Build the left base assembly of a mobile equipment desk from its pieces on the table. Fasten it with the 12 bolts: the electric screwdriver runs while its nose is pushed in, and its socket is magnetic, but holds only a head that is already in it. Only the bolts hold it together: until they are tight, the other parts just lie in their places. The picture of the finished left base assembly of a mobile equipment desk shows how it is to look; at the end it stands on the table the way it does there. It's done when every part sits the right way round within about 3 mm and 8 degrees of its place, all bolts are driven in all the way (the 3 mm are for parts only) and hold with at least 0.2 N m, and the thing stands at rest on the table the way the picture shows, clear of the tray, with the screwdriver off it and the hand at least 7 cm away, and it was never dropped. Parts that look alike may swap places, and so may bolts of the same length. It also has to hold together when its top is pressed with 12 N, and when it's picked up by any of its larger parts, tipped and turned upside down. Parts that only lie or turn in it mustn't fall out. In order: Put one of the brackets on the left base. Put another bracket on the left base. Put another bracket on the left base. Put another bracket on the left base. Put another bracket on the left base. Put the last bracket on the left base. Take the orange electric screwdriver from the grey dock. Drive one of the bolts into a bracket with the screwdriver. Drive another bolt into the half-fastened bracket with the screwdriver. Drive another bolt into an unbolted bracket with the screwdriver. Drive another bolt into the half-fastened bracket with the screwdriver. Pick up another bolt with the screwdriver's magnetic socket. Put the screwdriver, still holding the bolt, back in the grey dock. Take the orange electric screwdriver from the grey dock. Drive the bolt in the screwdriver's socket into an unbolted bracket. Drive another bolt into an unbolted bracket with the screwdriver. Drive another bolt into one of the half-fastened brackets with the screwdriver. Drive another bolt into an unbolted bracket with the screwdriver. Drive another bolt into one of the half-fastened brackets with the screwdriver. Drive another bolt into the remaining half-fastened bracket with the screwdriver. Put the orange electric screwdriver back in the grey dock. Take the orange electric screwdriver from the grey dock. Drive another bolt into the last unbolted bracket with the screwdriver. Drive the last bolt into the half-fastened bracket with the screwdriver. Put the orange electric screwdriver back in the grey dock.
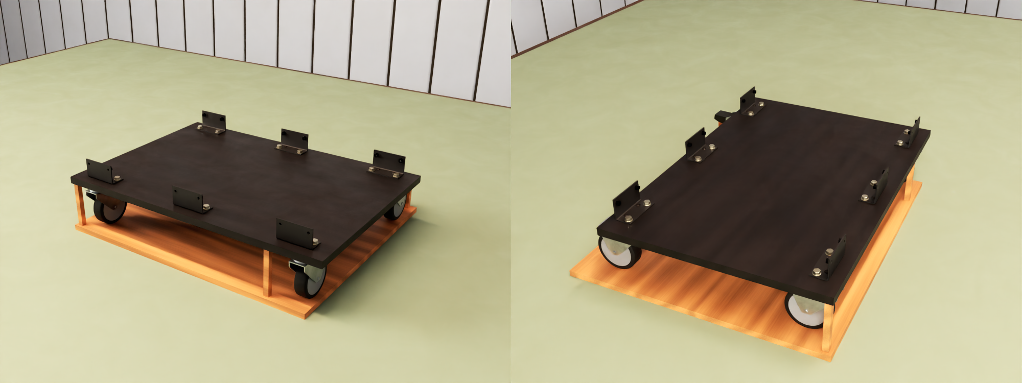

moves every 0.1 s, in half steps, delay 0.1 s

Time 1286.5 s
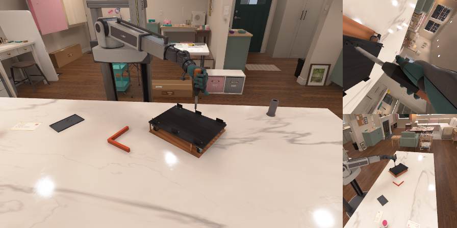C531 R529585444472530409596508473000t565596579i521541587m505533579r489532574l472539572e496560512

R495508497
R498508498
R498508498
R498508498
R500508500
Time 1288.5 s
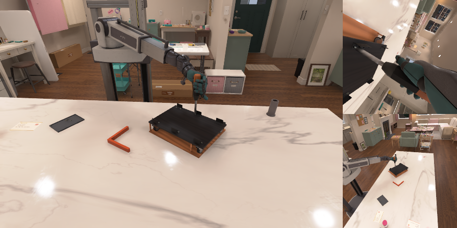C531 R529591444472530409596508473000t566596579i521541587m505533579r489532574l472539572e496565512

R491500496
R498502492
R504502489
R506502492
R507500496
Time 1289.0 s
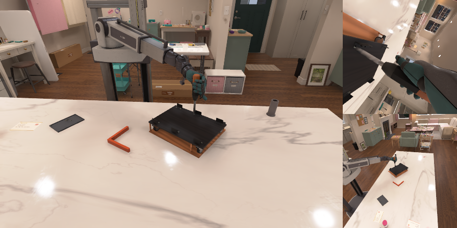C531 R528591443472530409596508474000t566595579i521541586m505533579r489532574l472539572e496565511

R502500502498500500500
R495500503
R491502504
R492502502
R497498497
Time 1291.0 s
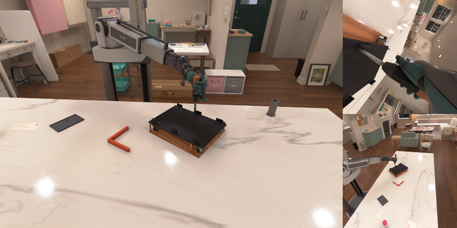C531 R529594444472531409596508474000t565596578i521541586m505533579r489532574l472539572e496567511

hold
hold
R497506497
hold
R496504499
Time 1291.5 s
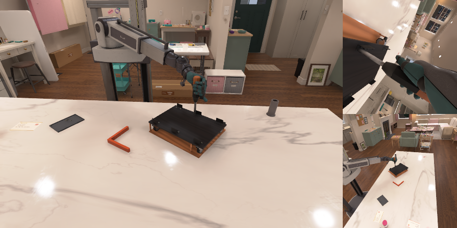C531 R529594444472531409596508474000t565596578i521541586m505533579r489532574l472539572e496567511

R496504499
hold
hold
R497506497
hold
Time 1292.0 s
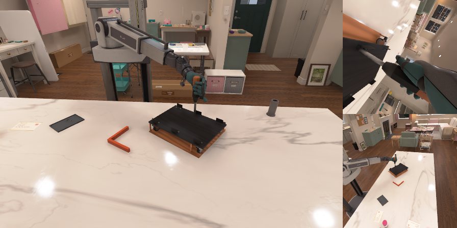C531 R528594444472531409596508474000t565596578i521541586m505533579r489532574l472539572e496567511

R495504497
R495504497
hold
hold
hold
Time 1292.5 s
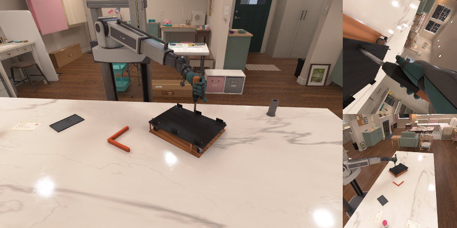C531 R528594444472531409596508474000t565596578i521541586m505533579r489532574l472539572e496567511

hold
Rm500499492r500499494
hold
hold
hold
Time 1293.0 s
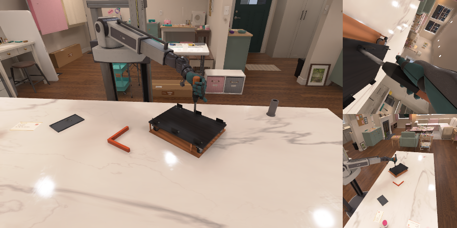C531 R528594444473531409596508474000t565596578i521541587m505533579r489531573l472539572e496567511

hold
hold
hold
hold
hold
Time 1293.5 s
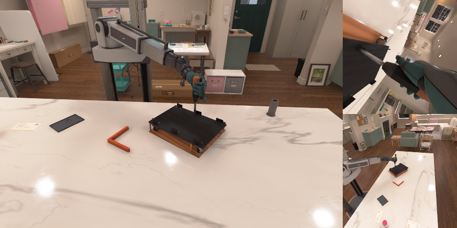C531 R528594444472531409596508474000t565596578i521541587m505533579r489531573l472539572e496567511

hold
hold
hold
hold
hold
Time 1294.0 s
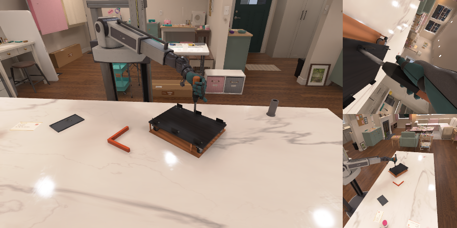C531 R528594444472531409596508474000t565596578i521541587m505533579r489531573l472539572e496567511

hold
hold
hold
hold
hold
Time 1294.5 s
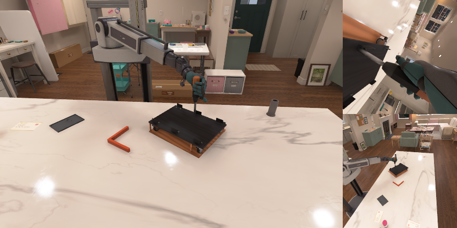C531 R528594444472531409596508474000t565596578i521541587m505533579r489531573l472539572e496567511

hold
hold
hold
hold
hold
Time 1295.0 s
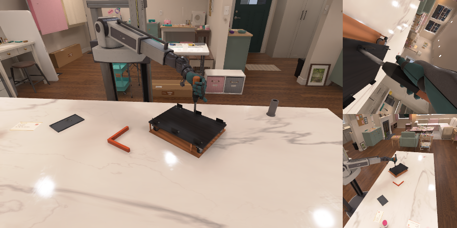C531 R528594444472531409596508474000t565596578i521541587m505533579r489531573l472539572e496567511

hold
hold
hold
hold
hold
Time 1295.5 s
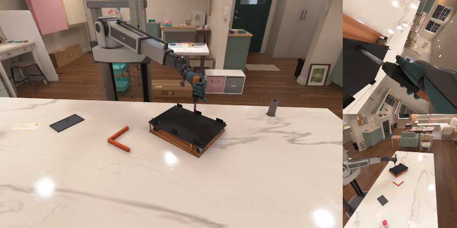C531 R528594444472531409596508474000t565596578i521541587m505533579r489531573l472539572e496567511

hold
hold
hold
hold
hold
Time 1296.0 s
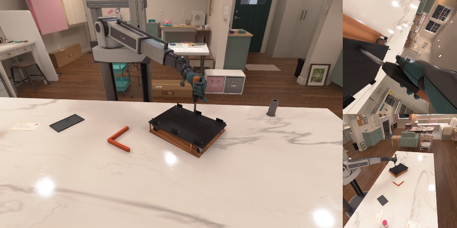C531 R528594444472531409596508474000t565596578i521541587m505533579r489531573l472539572e496567511

hold
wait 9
R498498498
R498490498
R498476498
R491462498
